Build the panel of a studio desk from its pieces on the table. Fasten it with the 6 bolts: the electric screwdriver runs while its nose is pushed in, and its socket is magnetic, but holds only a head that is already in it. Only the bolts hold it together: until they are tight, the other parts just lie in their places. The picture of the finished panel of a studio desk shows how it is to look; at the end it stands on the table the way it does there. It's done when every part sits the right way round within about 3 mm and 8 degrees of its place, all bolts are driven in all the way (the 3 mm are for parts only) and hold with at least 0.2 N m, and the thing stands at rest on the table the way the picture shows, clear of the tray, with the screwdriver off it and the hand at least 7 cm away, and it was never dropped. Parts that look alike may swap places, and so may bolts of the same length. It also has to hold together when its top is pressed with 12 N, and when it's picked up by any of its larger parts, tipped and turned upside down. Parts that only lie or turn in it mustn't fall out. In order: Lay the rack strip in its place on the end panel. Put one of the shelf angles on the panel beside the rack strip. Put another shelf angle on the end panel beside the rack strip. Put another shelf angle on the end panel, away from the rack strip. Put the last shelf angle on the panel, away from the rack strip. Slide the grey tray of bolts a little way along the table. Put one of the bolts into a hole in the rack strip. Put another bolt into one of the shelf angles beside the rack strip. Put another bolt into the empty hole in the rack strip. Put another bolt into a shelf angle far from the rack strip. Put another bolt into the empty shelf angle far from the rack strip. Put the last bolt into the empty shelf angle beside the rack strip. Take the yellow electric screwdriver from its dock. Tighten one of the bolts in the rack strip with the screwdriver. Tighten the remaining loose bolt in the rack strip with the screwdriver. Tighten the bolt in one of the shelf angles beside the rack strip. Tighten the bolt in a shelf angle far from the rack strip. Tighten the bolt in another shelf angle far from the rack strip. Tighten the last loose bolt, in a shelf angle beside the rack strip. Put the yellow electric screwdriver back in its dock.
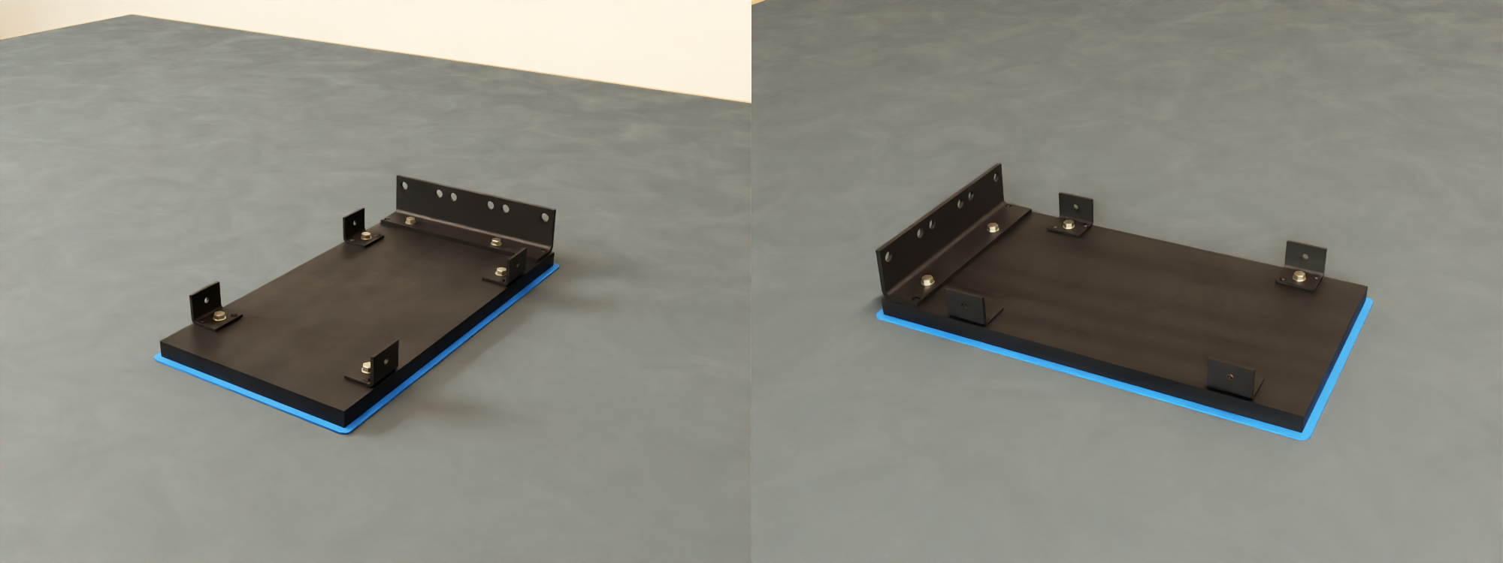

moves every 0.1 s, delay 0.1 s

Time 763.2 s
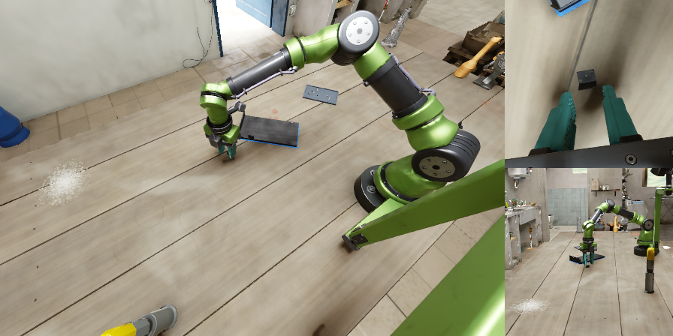C559 R471629342502600504590500456032e543547354

R500509500
R500510501
R500509500
R500507500
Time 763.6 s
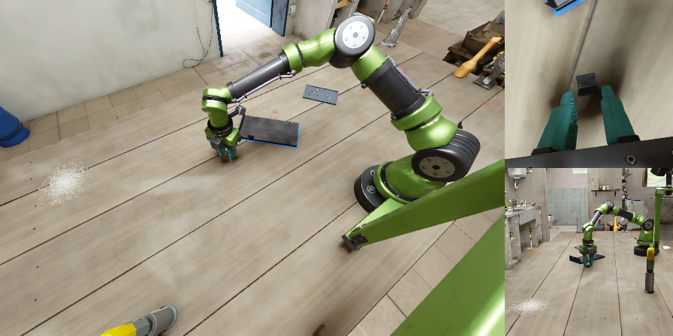C559 R471633342502600503590499456030e542549355

R501504500
R501502500
hold
hold
R500500500500500500492
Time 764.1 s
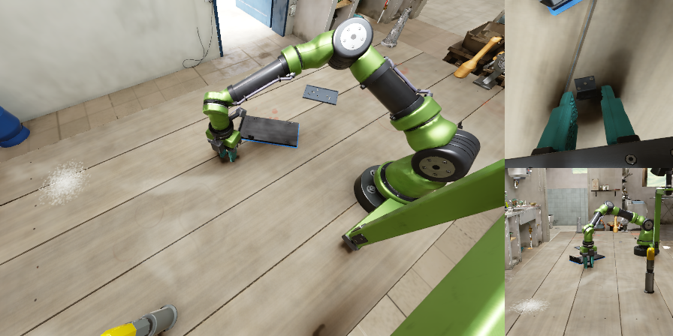C559 R472634342502600503590500456030e542549355

hold
hold
hold
R500500500500500500492
hold
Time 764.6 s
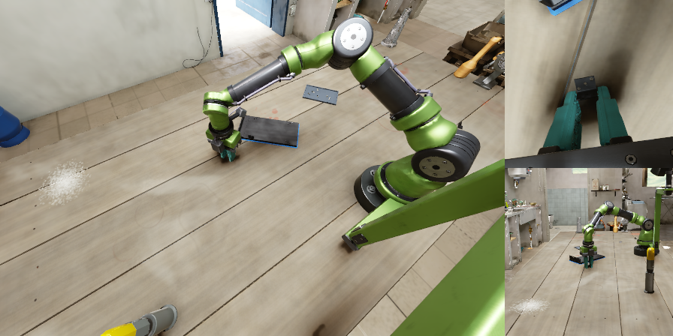C559 R472634342502600503590500456021e542549355

hold
hold
R500500500500500500492
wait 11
R500498500
R500493500500502500500
R501487502500506500500e504496502
R503481507500513500500
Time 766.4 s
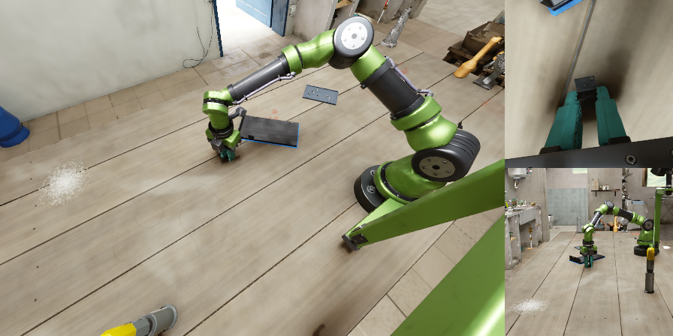C559 R472633342502600503589500455020e542549355

R506478512500520500500
R508477515500525500500
R510479518500528500500
R510483520500529500500
